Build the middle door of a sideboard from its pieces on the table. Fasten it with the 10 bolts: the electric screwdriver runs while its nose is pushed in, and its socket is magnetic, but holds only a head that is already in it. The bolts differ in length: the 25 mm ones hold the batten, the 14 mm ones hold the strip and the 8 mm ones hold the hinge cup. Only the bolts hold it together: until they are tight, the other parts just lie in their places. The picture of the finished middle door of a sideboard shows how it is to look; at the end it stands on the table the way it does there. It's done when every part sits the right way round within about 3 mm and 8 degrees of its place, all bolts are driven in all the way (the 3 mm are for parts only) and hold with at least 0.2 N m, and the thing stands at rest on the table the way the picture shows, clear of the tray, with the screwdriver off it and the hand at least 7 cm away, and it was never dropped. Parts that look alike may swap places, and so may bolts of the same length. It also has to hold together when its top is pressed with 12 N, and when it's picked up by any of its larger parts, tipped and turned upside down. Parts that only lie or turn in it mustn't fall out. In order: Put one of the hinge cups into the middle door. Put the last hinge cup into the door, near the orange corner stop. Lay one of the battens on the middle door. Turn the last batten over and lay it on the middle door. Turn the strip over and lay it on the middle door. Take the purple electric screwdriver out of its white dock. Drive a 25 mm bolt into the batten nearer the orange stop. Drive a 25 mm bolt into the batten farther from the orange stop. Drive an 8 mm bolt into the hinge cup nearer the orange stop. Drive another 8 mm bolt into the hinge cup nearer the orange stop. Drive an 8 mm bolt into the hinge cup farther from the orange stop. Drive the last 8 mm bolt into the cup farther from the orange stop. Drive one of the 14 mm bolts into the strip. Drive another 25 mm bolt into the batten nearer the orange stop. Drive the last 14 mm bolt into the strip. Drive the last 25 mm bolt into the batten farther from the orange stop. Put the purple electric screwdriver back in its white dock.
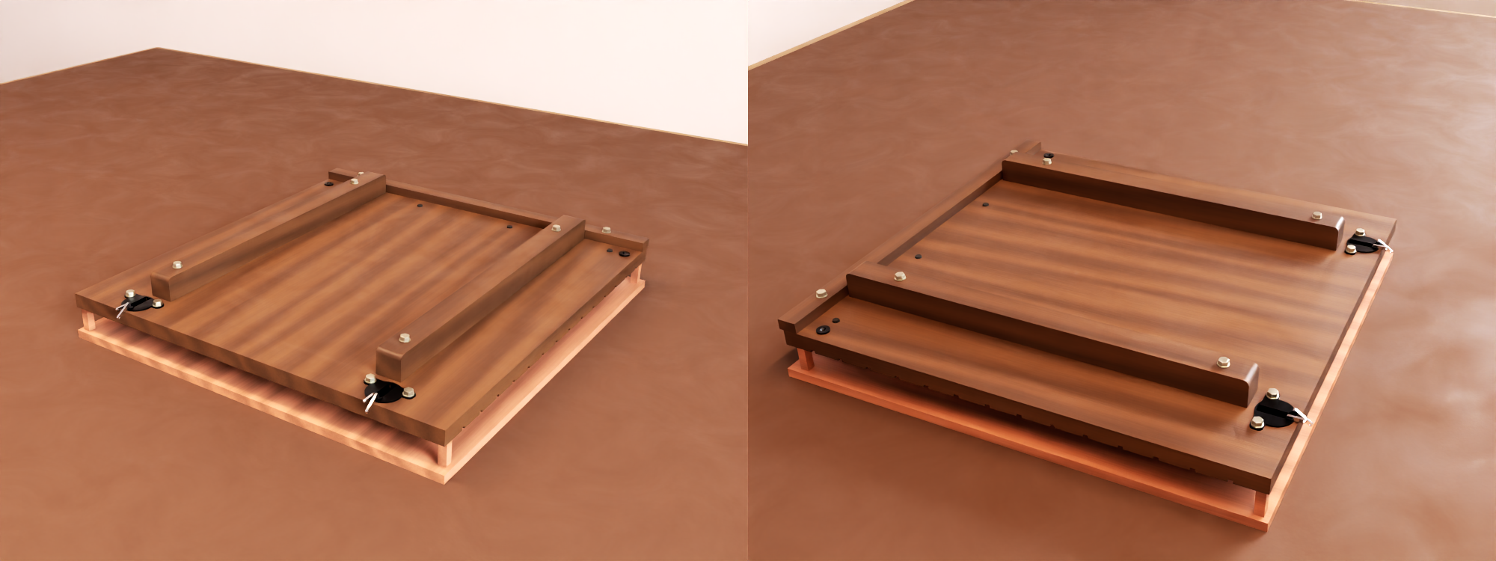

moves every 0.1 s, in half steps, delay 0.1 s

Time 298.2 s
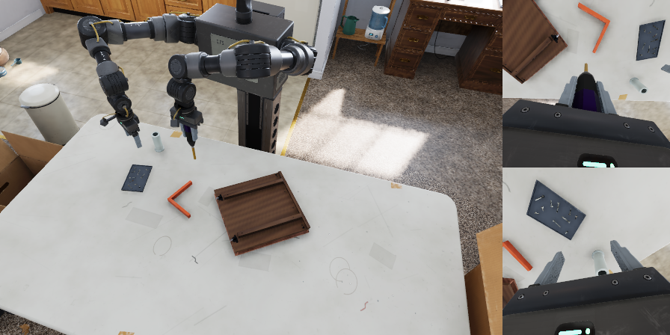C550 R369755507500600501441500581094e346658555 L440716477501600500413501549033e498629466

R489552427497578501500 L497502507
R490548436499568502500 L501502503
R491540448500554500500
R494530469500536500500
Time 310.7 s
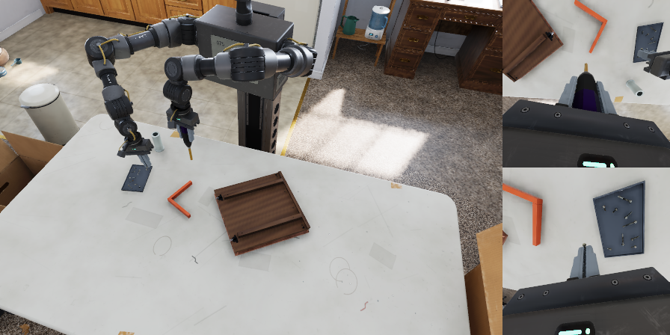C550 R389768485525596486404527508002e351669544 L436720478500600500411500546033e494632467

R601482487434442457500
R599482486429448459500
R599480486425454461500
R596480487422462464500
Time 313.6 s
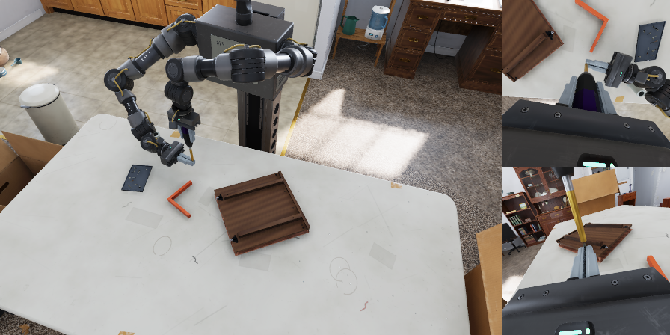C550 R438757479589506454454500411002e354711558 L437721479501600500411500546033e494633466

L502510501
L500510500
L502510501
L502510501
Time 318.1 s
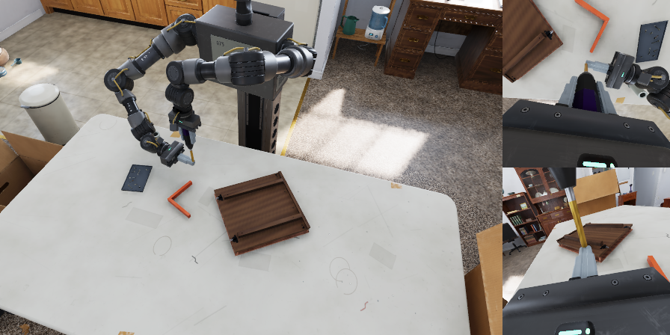C550 R438757479589506455454500411000e354712558 L437724479500600500411500546033e494635466

hold
hold
hold
hold
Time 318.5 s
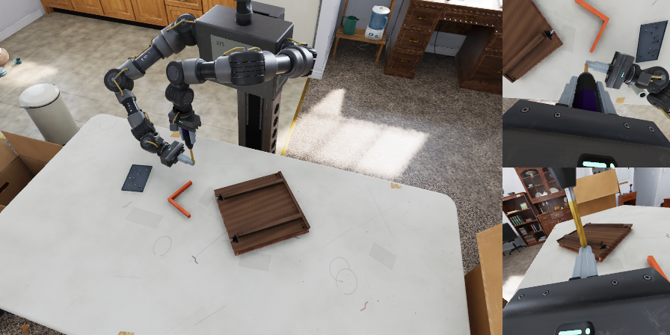C550 R438757479589506455454500411000e354711558 L437724479500600500411500546033e494635466

hold
hold
hold
R500500500500500500514
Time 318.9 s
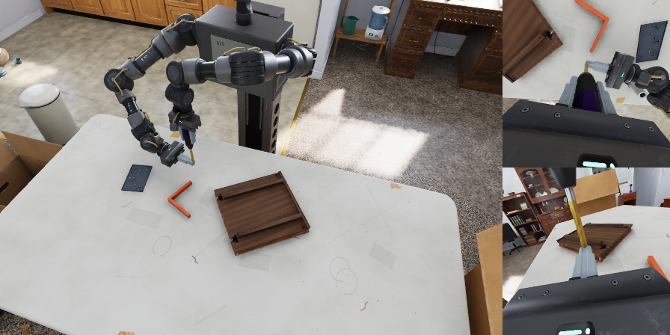C550 R438757479589506455454500411000e354712558 L437724479500600500411500546033e494635466

hold
hold
hold
hold
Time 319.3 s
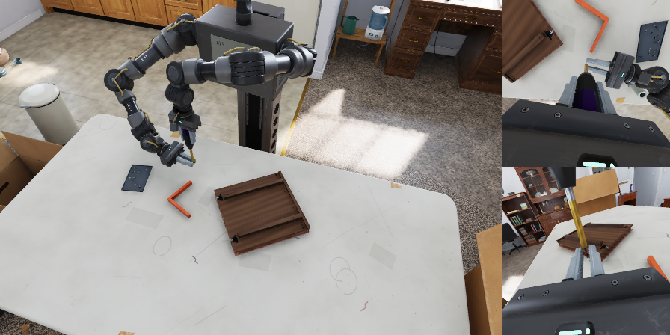C550 R438757479589506455454500411014e354712558 L437724479500600500411500546033e494635466

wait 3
R499500502
R490500507503500499500
R480500511507502499496 L503496499
R467502514523504497500 L509496495
R458506514543506493500 L517498488
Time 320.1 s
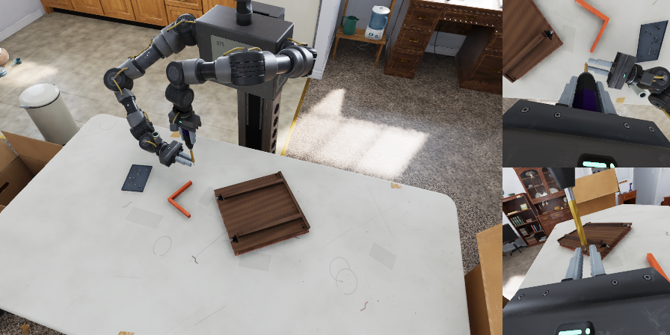C550 R436757480589506454454503411014e353711559 L437724479501600500411500546033e494635465

R457510513564508490500 L532502477
R456516509580514488500e479458512 L548506467
R455520506592520487500 L563514454
R454522503599528486500 L576522445
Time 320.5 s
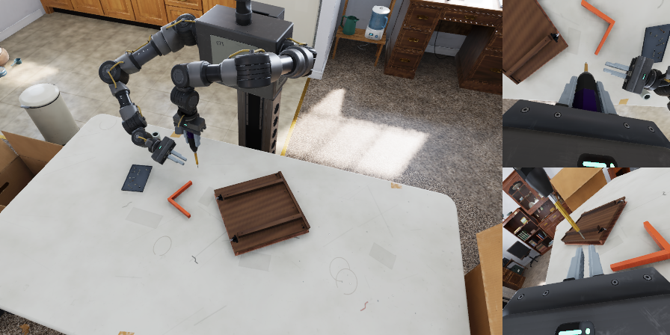C550 R427760482586521454450542424010e348705564 L443724474500600500411500546033e500635461

R452522504602536485503 L579524442
R449520505601540487500 L576522445e572508467
R449520505598546488500e490464493 L572522449
R449520505595552489497 L571522451
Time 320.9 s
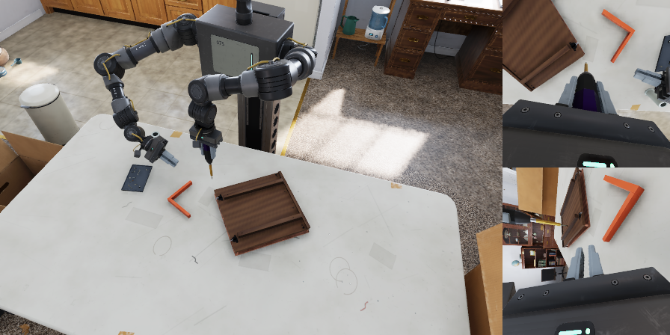C550 R417764483579544458445582484013e345698565 L459730463500600500411500546033e515637453

R453520507587556492500 L562522456
R453518507582560494497 L551522466
R453518507579564495500 L532518479
R450518508579570496500 L516512490
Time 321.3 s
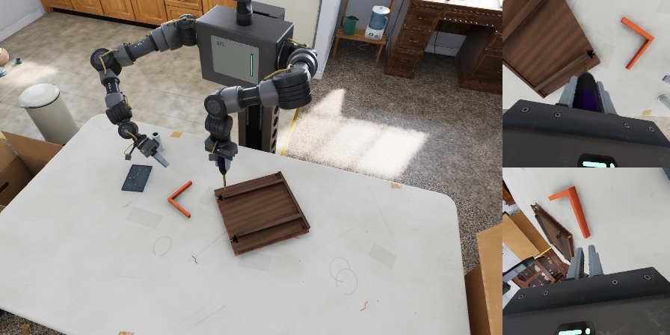C550 R407768484567565464460572556010e344692564 L472735454500600500411500546033e527640448

R448518507577578500500e505476476
R448518507572580502500 L500500500
R451518506565582503503 L500498500
R453516507559582505500
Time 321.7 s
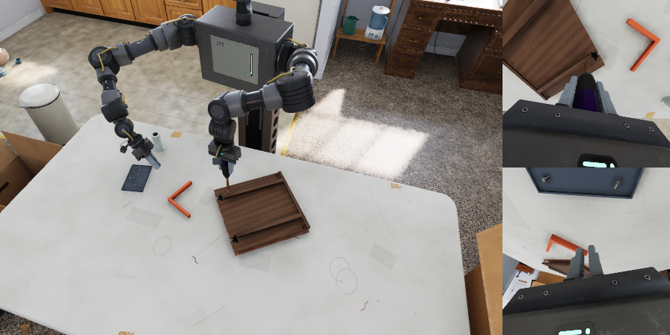C550 R396772486550582473505529596010e345688559 L474737452501600500411500546033e529642447

R453516507553586509497
R448516507550592512500e516490465
R448516509546596515497
R447514506541598517500
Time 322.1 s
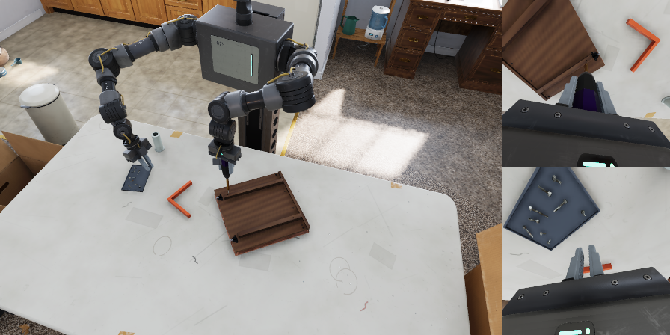C550 R385776487531593483562494578010e347687554 L474737452501600500411500546033e529642447

R450518508536600518500
R450518508530596520500
R459518508522580519500
R471518506515560516503
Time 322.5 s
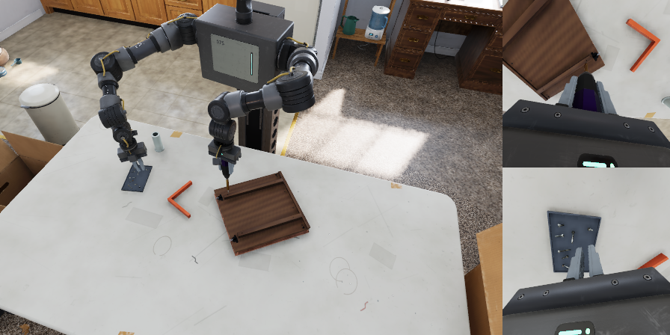C550 R374779489510599494598491517010e351688547 L474737452501600500411500546033e529642447

R482518505508536510500e511504481
R490516502504518506497
R496508500
R499502502501502503497
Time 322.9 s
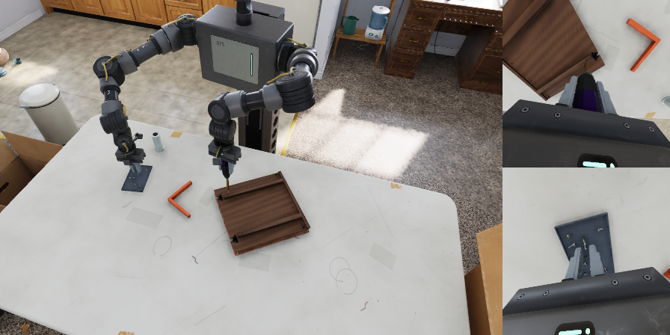C550 R370783489501600500599499486013e354690543 L474737452501600500411500546033e529642447

hold
R502500501500500500500
hold
hold
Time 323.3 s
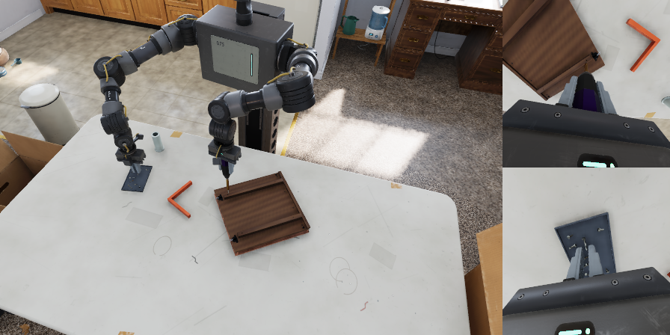C550 R370784490500600500599500485010e354690542 L474737452501600500411500546033e529642447

R500498500500500500503
hold
R500498500500500500497
hold
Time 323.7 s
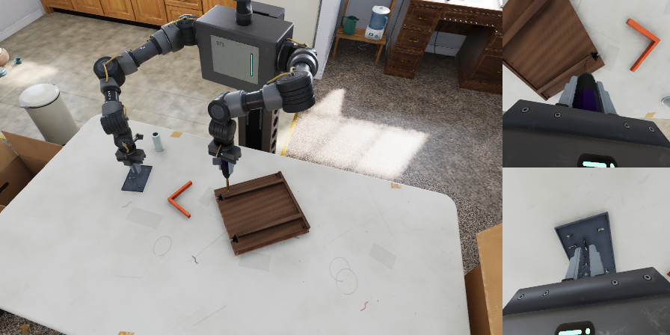C550 R370783490500600500599500485013e354690542 L474737452501600500411500546033e529642447

hold
hold
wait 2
R500500500500500500503
hold
